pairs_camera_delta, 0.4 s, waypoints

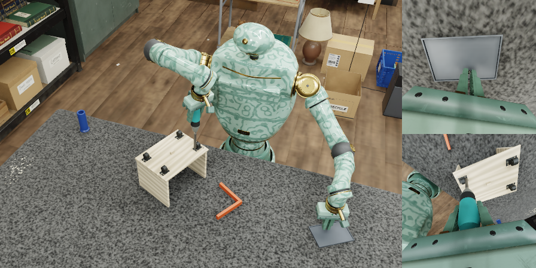R -26 -67 1565, -17 61 77, -76 41 -50, 37. L 491 361 1581, -2 74 67, -100 -4 2, 7. Base. Camera 2087, 2 -75 -66

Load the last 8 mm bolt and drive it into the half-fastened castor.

R: position x=-1 y=+2 z=-3 rotation rx=+0.7 ry=+0.1 rz=-0.1 grip=-37 | L: position x=+1 y=+5 z=-4 grip=+1 | base forward=+0 left=+0 turn_left=+0.0
